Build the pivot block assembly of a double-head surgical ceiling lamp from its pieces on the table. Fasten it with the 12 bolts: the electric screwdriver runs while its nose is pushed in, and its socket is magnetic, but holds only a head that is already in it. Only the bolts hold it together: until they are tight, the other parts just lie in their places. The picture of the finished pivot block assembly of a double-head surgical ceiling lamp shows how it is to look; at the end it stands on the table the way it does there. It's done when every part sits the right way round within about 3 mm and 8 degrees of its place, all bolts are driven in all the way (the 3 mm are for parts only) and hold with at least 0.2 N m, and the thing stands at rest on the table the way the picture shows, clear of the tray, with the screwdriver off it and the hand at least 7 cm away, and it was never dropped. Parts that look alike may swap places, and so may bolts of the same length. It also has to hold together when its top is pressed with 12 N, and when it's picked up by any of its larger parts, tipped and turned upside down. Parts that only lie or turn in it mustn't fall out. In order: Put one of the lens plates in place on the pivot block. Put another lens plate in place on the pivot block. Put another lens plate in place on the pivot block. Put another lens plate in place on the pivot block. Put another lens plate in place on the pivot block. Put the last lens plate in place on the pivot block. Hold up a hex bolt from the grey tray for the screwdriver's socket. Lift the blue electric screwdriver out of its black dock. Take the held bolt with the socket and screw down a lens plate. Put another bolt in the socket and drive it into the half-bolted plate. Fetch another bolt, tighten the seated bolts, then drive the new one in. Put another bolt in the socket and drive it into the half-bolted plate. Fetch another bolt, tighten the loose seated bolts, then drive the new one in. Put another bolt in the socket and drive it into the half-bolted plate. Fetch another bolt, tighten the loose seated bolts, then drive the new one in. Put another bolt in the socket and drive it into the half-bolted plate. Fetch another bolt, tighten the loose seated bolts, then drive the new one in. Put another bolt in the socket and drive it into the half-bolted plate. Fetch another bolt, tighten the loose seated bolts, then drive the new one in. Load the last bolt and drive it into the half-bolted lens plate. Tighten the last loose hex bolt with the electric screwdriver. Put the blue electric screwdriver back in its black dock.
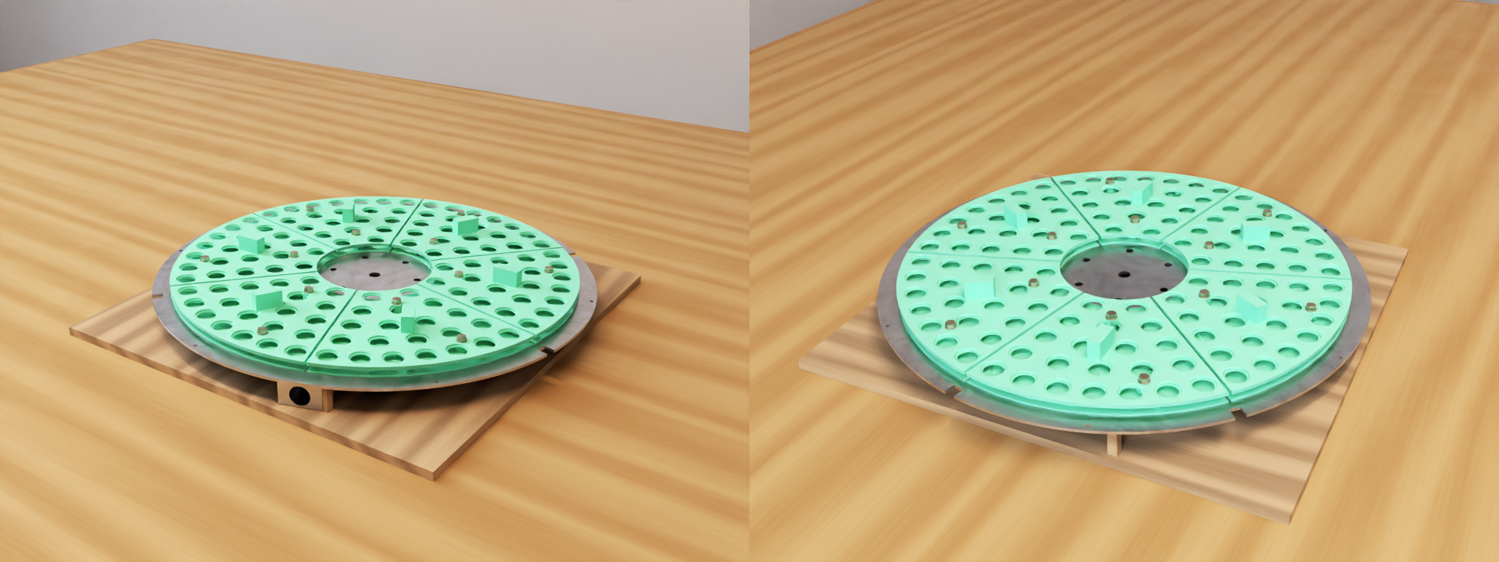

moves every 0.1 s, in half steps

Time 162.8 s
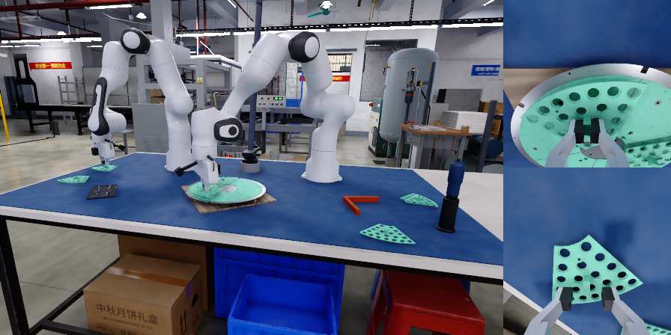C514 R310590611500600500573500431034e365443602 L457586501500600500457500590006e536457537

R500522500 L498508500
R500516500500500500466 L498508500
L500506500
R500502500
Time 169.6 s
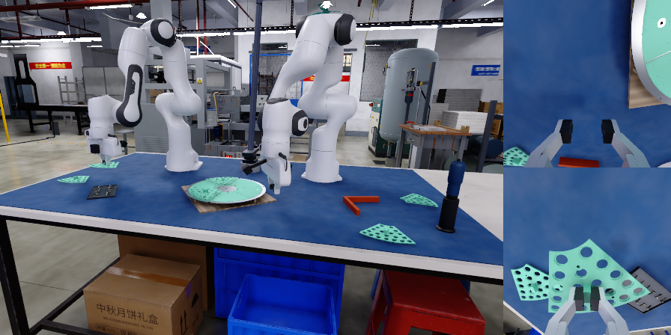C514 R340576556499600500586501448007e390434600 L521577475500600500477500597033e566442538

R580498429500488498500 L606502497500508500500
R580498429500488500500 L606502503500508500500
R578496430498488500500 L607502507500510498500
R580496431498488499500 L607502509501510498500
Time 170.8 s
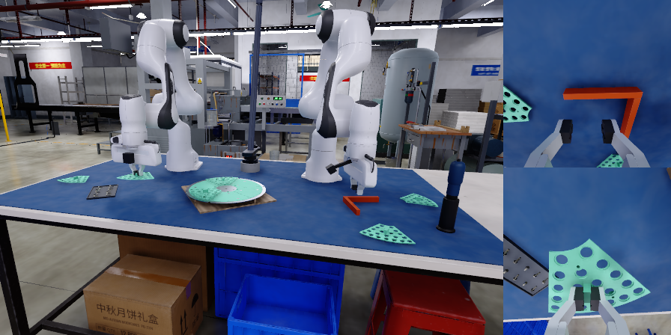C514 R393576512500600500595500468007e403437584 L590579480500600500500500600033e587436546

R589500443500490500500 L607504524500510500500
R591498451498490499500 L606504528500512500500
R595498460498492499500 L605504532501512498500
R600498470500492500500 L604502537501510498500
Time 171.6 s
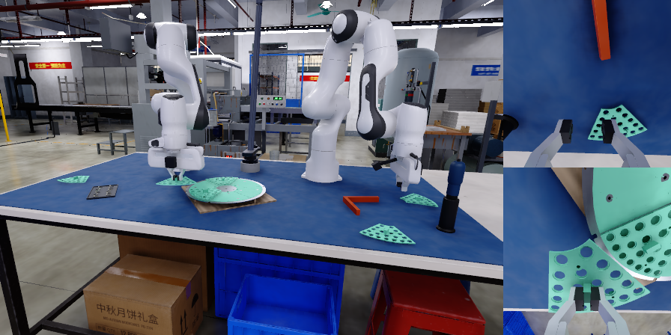C514 R435575497500600500598500480007e415442575 L635580494499600500518500598033e600437550

R606500495500492500500 L585502545500510500500
R606498495500492498500 L571502538502508500500
R604498495500492498500 L559500529501506498500
R602500496500492500500 L540500519500504498500
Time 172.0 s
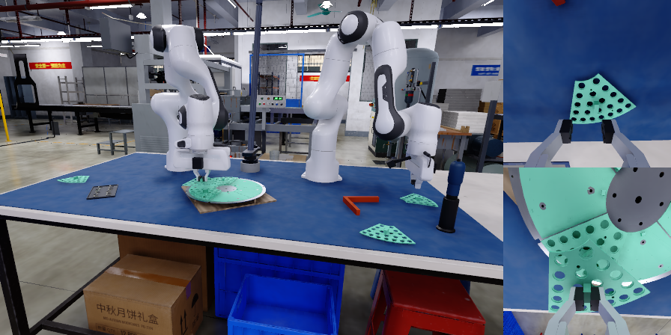C514 R455575496500600500599500485007e422445572 L649580502499600500525500597033e605438551

R600500496500494500500 L526502512500502500500
R585504496500494498500 L512500505
R569512496
R542528496498496499500
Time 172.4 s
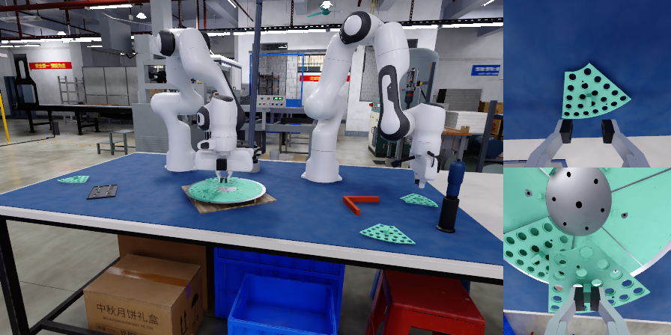C514 R477576494500600500599500490007e429450569 L654580504499600500526500597033e607438552

R518540500
R502536500500500500500 L500500500
R500526500
R500512498
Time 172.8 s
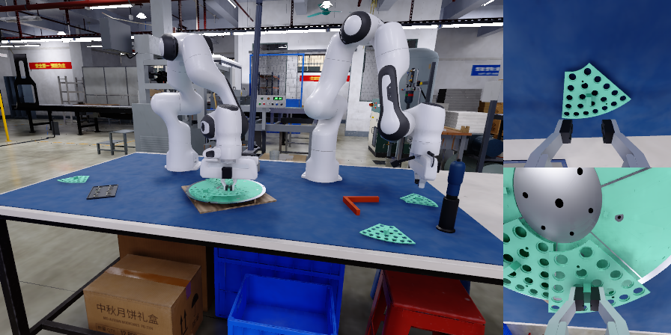C514 R479583494500600500600500491007e432454565 L654580504500600500526500597033e607438552

hold
hold
hold
hold
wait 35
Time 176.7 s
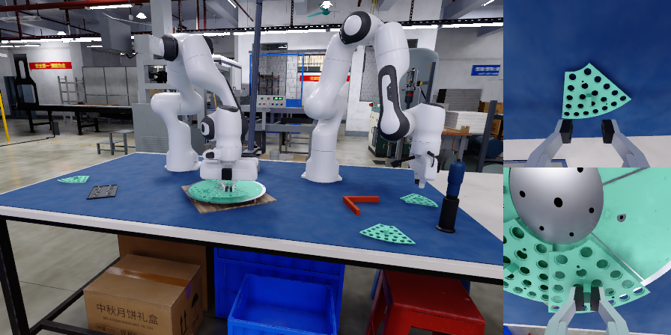C514 R479584494500600500600500491007e432454564 L654580504500600500526500597033e607438552

R500502500 L502508500
R502504501 L504520501500498500500
R502506501 L505536503500496500500
R502508500 L505548503
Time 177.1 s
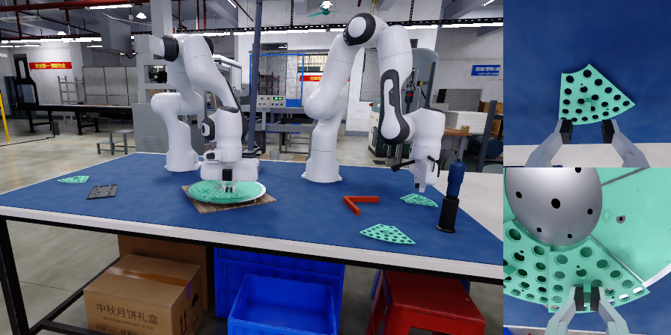C514 R479585494500600500600500491007e432455564 L655586504499600500524500597033e610440549

R500508498 L503548503500498500500
R500508500 L502538501
R500506500 L502524500
L500518500500500498466
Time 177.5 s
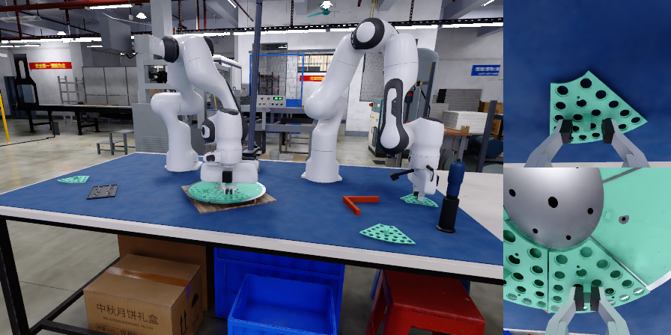C514 R479587494500600500600500491007e432456563 L655593504499600500524500597033e616445543

R500502500 L500510500
R500504500
hold
R500502500500500500515
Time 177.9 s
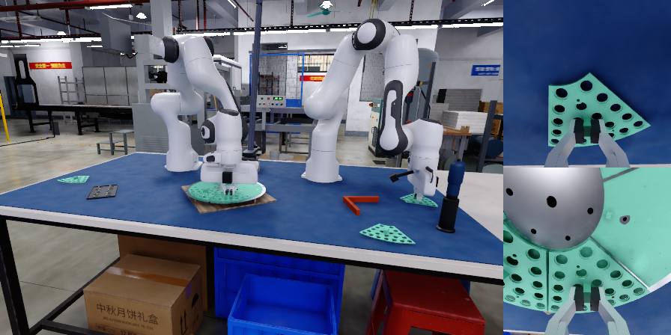C514 R479587494500600500600500491007e433456563 L655594504500600500524500597007e617446542

R500500500500500500510
hold
hold
hold
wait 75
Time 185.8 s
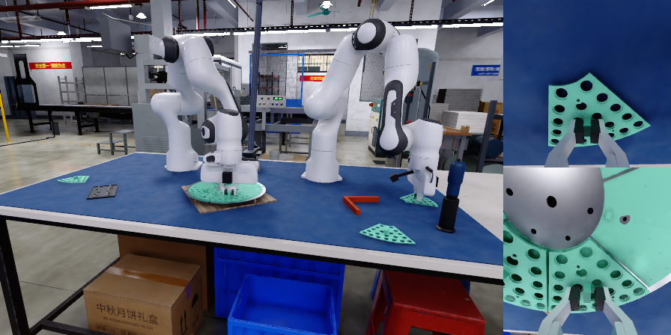C514 R479587494500600500600500491017e433456563 L655594504500600500524500597006e617446542

R500494500 L500492500
R500478500 L500476500
R496462501500500500517 L500456500
R488450503 L498438499
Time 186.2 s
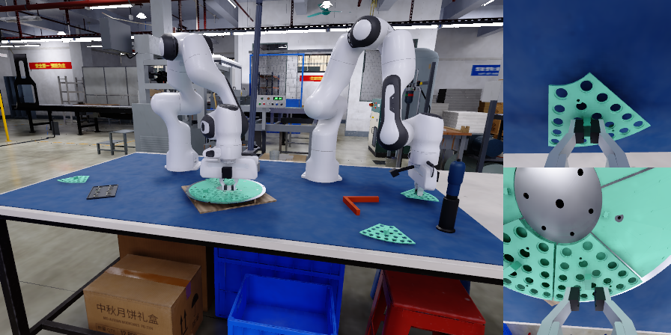C514 R479581494500600499600500491018e431453565 L655587504500600500524500597006e613443546

R469454509500502500500 L484432494500498502500
R443472520500504500500 L459442485500496502500
R421494530500506500500 L433464479500492500500
R407502531500506500500 L413484472500490500500
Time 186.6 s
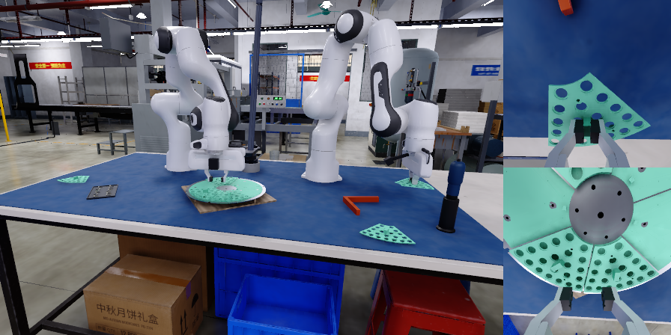C514 R466576499500600499599500488034e425446572 L645577501500600500519500598006e602436554

R403502532502506500500 L401496466500490500500
R401502532502506500500 L398500463502492500500
R401504534500506502500 L397500465500492502500
R401504534500506502500 L398500469499490502500
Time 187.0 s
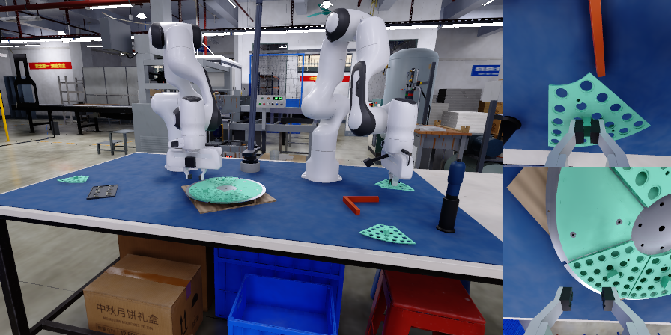C514 R444577507500600499599499484034e418441578 L622577494500600500511500599006e595434554

R403502532500506502500 L397500474498490500500
R403502532502508501500 L396500478500490500500
R401502534502508500500 L395502484500490502500
R401502534500506500500 L396500486500490502500
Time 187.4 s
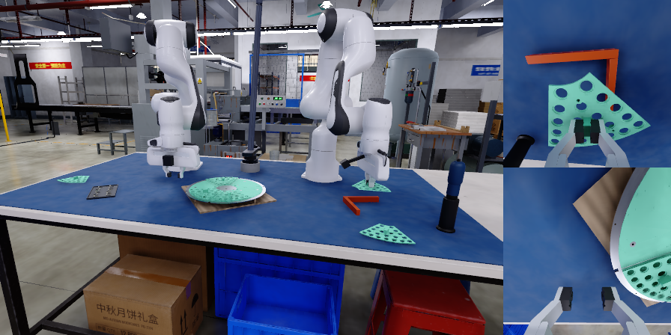C514 R423577515501600499598499479034e412438583 L600577490500600500502500600006e588434554

R401502532500506502500 L393500491500490502500
R401502532500506502500 L391498493500490500500
R401502534500506502500 L392498497500488500500
R403502534500506500500 L393498501500488502500
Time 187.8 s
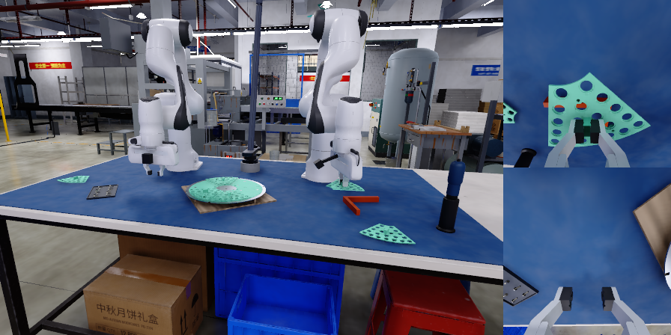C514 R402578522500600499597499475034e406436588 L577576490501600500493500600006e582433555

R403502534502508500500 L393498508499490502500
R401502532500508502500 L395498515499490502500
R401502532500506502500 L396500521500490502500
R401504532500506502500 L397500527500490502500
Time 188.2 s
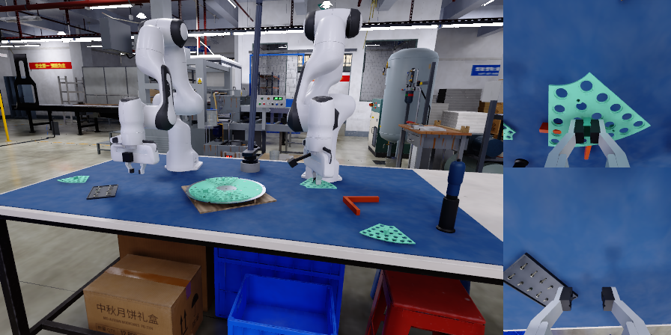C514 R381578530501600499596499471034e401435591 L554576494501600500484500599006e576433556

R401504532500508502500 L399500533500488500500
R401504532500508500500 L398500537500488500500
R401502532500506500500 L398502539500490502500
R401500534500506502500 L401502543500490502500
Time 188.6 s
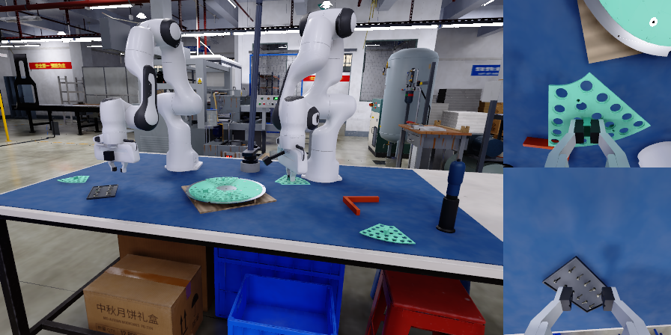C514 R359579538501600499594499466034e395435591 L533576503501600500475501597006e571433558

R401500534500508502500 L407502549500490502500
R401502532500508502500 L408500555500490502500
R403504532502506501500 L409500557500490502500
R403504532500506500500 L412498561502490501500
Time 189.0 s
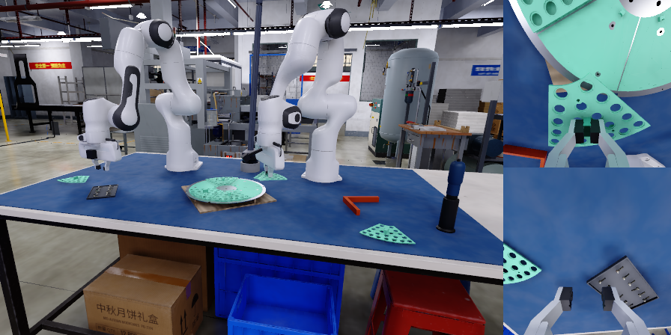C514 R341579545500600500593500463034e388437591 L516575514501600499467501594006e567434558

R401502534500506500500 L414500562502490501500
R401502534500508502500 L416500562500492502500
R405502531500508502500 L423502558500492502500
R411500530500506502500 L435506547500492502500
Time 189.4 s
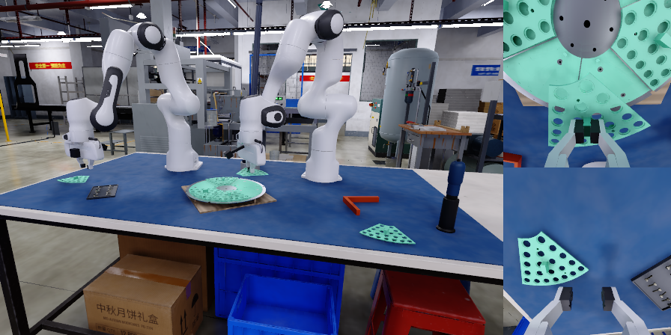C514 R317579553501600500591499458034e380440589 L497575529501600499459501591006e562435558

R418500528500506502500 L453520534
R431500523 L473536517502498501500
R451500518500504500500 L489542505
R467500510 L498536500
